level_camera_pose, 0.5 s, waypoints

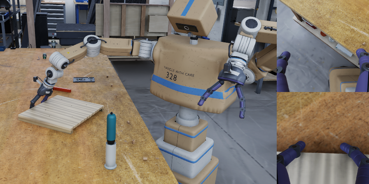R -513 652 1472, -49 85 21, 39 0 92, 69, tips 0 -43 146, 0 43 147. L 303 395 929, -32 85 -42, -80 0 60, 126, tips 0 75 146, 0 -74 147. Base. Camera 1440, 2 35 94, 100 -5 0
R372663618451585521539500592069t500500500i500500500 L576599482468585458420500560126t500500500i500500500 B500500500

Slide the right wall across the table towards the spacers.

R377663616451585521540500592070
